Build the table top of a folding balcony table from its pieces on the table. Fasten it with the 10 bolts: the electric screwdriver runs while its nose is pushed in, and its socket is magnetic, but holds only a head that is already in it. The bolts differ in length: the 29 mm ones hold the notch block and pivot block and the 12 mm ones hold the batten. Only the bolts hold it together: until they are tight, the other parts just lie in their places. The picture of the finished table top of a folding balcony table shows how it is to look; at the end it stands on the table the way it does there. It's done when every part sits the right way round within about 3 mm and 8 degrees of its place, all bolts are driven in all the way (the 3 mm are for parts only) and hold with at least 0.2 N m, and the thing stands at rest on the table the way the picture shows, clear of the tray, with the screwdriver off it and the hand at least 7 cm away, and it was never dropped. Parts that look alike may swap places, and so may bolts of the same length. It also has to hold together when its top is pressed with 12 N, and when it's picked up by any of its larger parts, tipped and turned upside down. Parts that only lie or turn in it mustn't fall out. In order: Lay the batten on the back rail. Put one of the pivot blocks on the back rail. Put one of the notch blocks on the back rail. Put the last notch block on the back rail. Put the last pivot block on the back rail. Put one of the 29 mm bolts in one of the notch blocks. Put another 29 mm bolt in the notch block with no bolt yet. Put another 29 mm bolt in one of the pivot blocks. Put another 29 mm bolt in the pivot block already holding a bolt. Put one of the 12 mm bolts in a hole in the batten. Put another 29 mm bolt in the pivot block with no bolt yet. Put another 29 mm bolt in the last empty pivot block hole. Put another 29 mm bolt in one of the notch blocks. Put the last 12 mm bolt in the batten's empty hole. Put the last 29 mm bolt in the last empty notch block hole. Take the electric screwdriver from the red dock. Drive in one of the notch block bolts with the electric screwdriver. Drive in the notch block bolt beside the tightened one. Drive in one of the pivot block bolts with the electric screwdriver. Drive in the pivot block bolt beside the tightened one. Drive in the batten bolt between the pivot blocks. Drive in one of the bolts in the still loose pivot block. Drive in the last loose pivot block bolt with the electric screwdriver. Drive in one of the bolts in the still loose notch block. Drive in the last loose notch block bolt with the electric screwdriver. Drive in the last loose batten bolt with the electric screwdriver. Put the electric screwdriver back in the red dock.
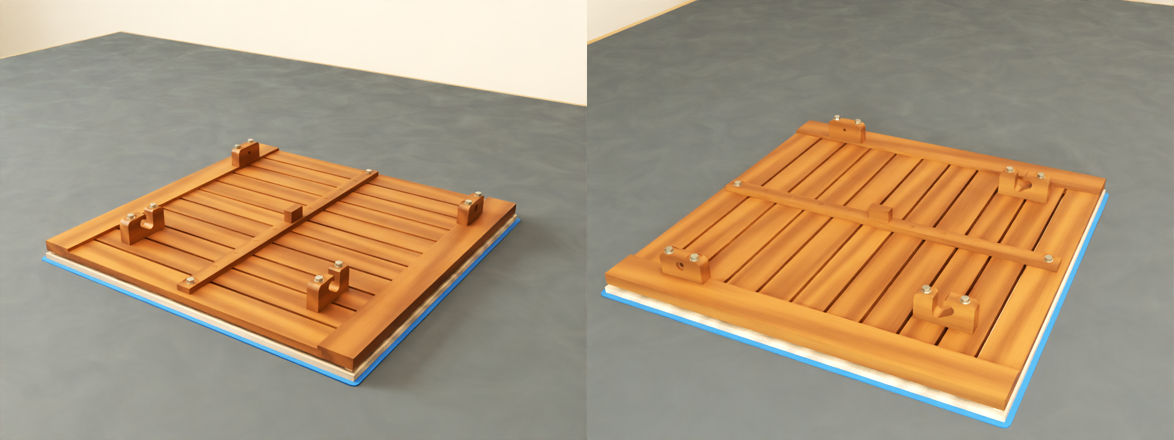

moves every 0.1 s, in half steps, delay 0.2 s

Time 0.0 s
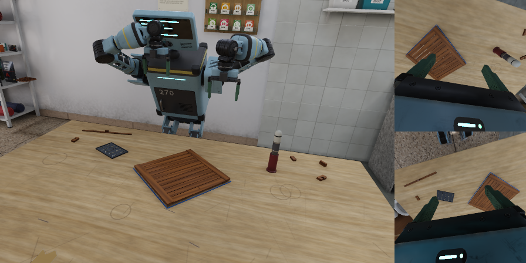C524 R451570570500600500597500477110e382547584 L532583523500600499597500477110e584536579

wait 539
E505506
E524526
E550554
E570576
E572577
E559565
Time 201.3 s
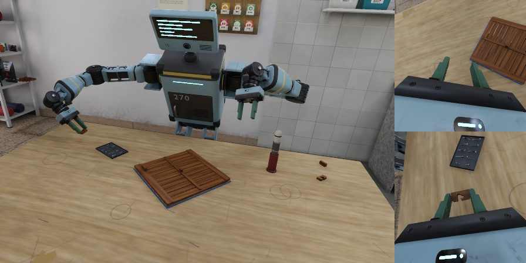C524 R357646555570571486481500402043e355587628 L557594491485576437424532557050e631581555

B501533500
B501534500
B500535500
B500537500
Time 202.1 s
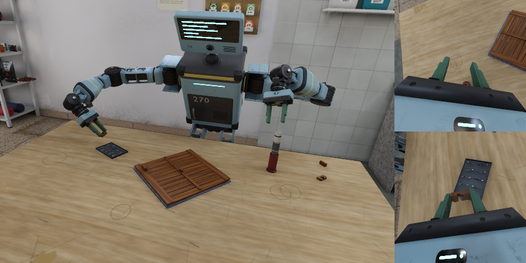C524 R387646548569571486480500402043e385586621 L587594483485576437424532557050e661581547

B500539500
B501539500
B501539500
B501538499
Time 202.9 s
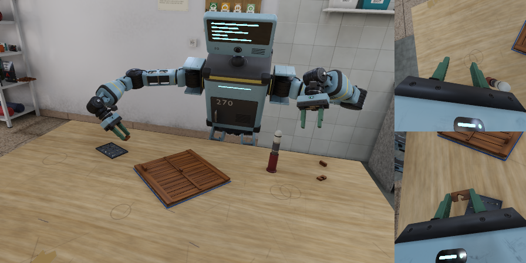C524 R420646540569571486480500402043e417586613 L620594475485576437424532557050e694581539

B501532500
B500530500
B500528500
B500525500
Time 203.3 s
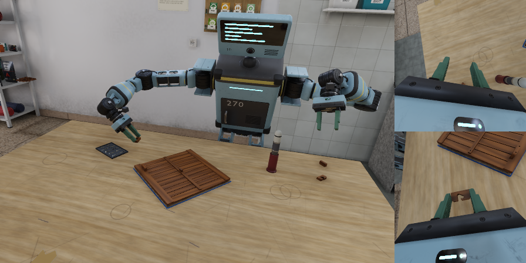C524 R432646537569571486480500402043e428586610 L632594471485577437424532557050e704581536

B500523500
B500521500
B501518499
B501515499
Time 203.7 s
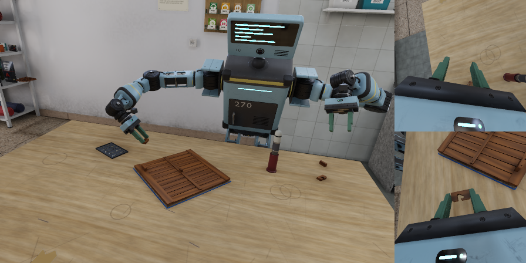C524 R444646534569571486480500402043e441586607 L643594469485576437424532557050e717581533

B500513500
B500510500
B500507500
R500500500 B500504500
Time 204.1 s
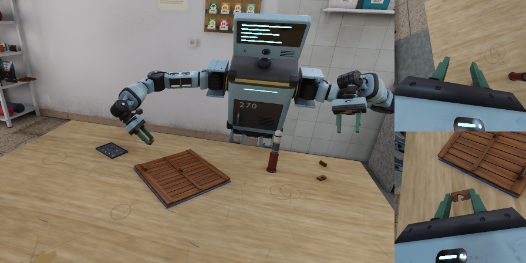C524 R449646533569571486480500402043e447586606 L649594467485576437424532557050e723581531

hold
hold
hold
hold
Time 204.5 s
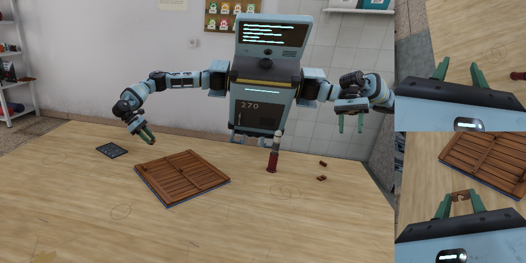C524 R450646533569571486480500402043e448586605 L650594467485576437424532557050e724581531

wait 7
R501500498
R504502493501498504500
R510504483501494512500
R516506472501490520500
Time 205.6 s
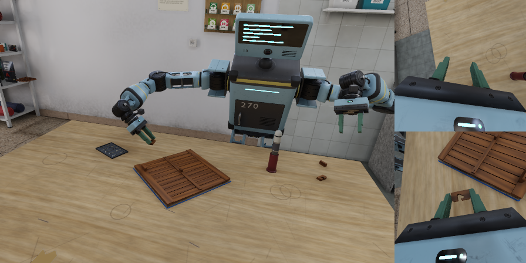C524 R450646532569571486481500402043e448587605 L650594467485576437424532557050e724581531

R520506462502486526500
R522506456503484530500
R523506449502484533500
R525508449502484533500
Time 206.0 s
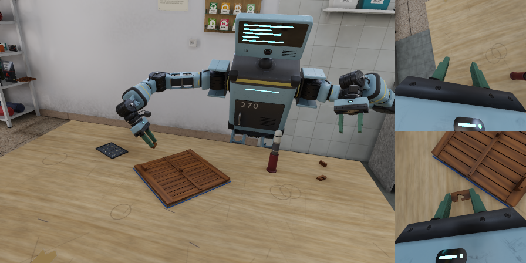C524 R454647526558581493489499401043e448586601 L650594467485576437424532557050e724581531

R526510446502484533500
R524510445500484533500
R521506443498482533500
R524504445498482533500
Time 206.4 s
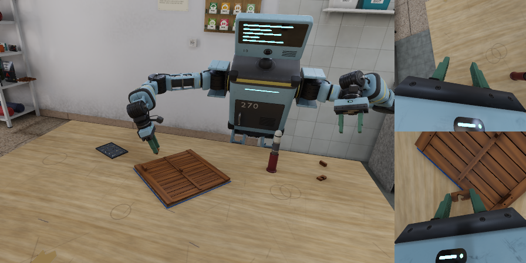C524 R460649513534594500503499400043e450587588 L650594467485576437424532557050e724581531

R526504444495484532500
R523504443495484532500e518490446
R523502443493484532500
R525500443493484532500
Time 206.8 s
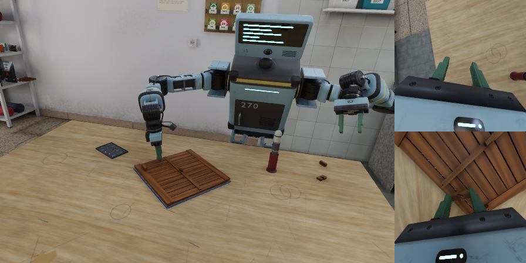C524 R465650500509600501516499401043e453586576 L650594467485576437424532557050e724581531

R527502442493484532500
R525502441491484531500
R523504441489482531500
R520502440489482531500
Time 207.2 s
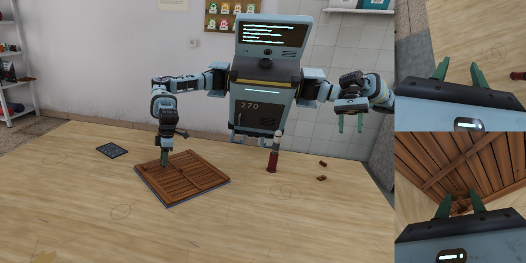C524 R470651487485599495529499404043e459585564 L650594467485576437424532557050e724581531

R522498439489484529500
R525496441487484530500
R527498442485482530500
R527498440484482528500
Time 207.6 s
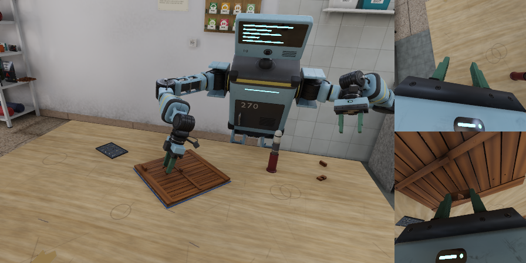C524 R475650474464592483541499409043e466585553 L650594467485576437424532557050e724581531

R524498439484484528500
R525498441484484528500
R526502444485484524500
R520508454488488519500
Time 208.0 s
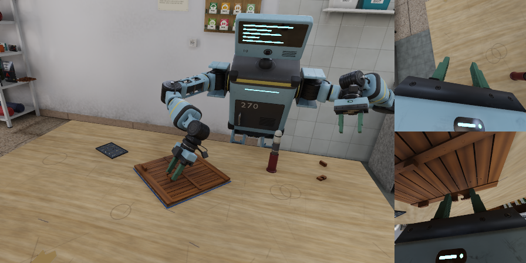C524 R480650462450581470551499414043e472586546 L650594467485576437424532557050e724581531

R513516468491492514500
R506520484
R501516496499498502500
R498508500
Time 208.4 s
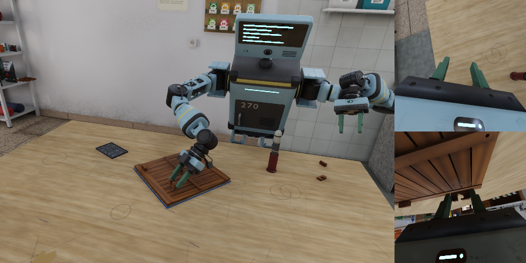C524 R484653453443571459558500419043e480589540 L650594467485576437424532557050e724581531

R500504502
hold
hold
hold
hold
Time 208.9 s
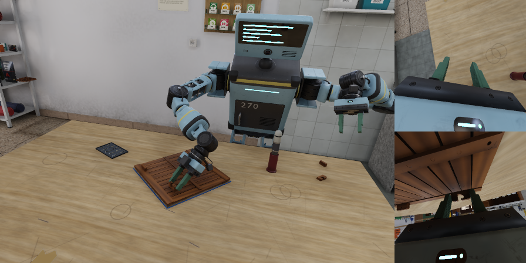C524 R484654454443571459558500419043e480590540 L650594467485576437424532557050e724581531

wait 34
R498504500
R499510502
R499512502
R500510500
R502506500
R502506500
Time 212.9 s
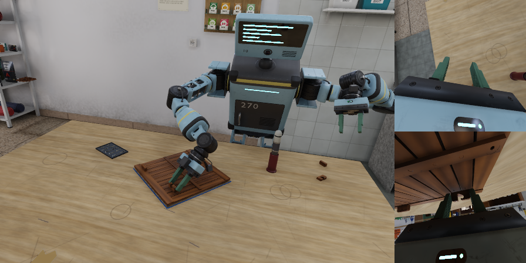C524 R483656454443571459558500419043e480591540 L650594467485576437424532557050e724581531

hold
R500504500
hold
R500500500
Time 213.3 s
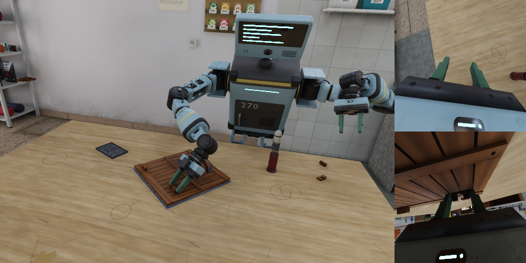C524 R484657454443571459558500419043e481591540 L650594467485576437424532557050e724581531

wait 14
R500500500500500500514
R500500500500500500512
hold
hold
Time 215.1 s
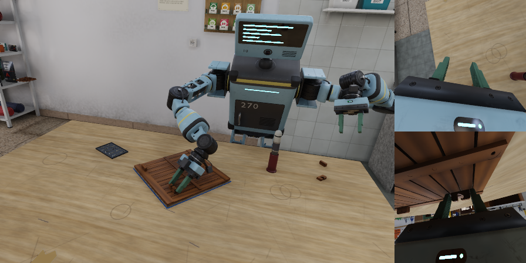C524 R484657454443571459558500419055e481591540 L650594467485576437424532557050e724581531

R500500500500500500503
hold
hold
R500490500
R498478500
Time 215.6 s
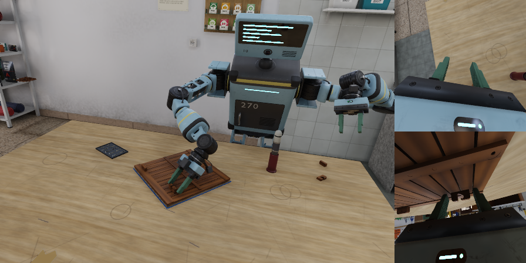C524 R484657454443571459558500419058e481591540 L650594467485576437424532557050e724581531

R498464500
R500458502
R500464502
R500476500
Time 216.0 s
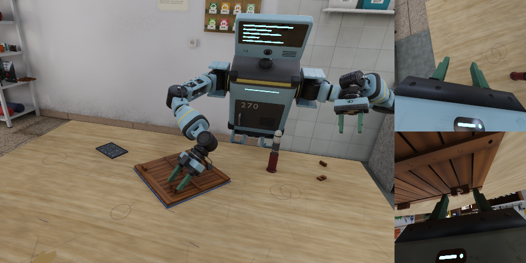C524 R484651454443571459558500419058e479588540 L650594467485576437424532557050e724581531

R500490498
hold
hold
hold
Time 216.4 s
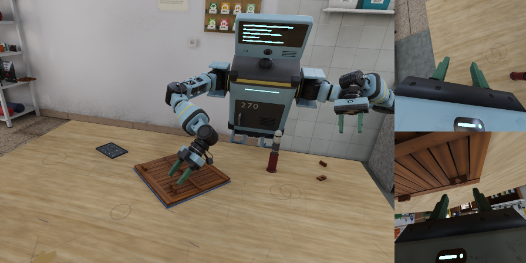C524 R483647454443571459558500419058e479586541 L650594467485576437424532557050e724581531

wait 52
R500492500 L500504502502498501500
R500478502 L501508504505496503500
R499472523504500493500 L501516506512494507500
R501476555512502483500 L498524511519490512500
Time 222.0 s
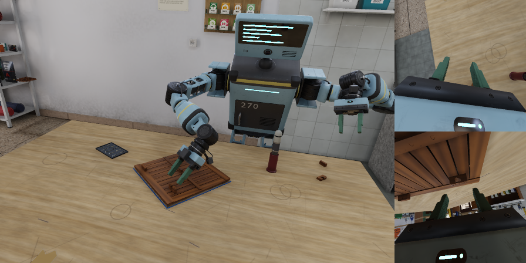C524 R484645454443571459558500419058e478585541 L650595467485577439423530557050e724582531

R500478578519502475500 L497528515524486515500
R498480587520500473500 L497530515527486516500
R497484591522500470500 L499534515528484516500
R498488593523500468500 L499534515528484516500
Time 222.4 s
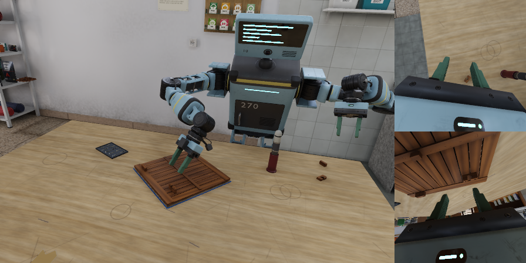C524 R484640466453582467558500419058e471582547 L650600470482584449417515554050e724582531

R500488593523500468500 L499532515528484516500
R502486594524500470500 L499534515530484513500
R504482594524500470500 L499534515530484513500
R503482590522500470500e469490561 L497534515529482511500
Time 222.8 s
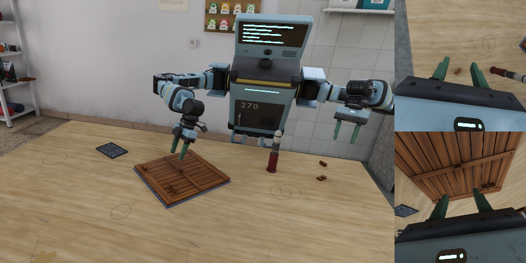C524 R484637489476596483558500419058e458579565 L650608473476592468410491542050e724584531

R505484579520500473500 L499532515529482509500e497506497
R506486568517502477500e482498545 L499532515531484509505
R505488548513502485500 L501532512530482507500e497500497
R504502534510500489500 L499538513532482505500
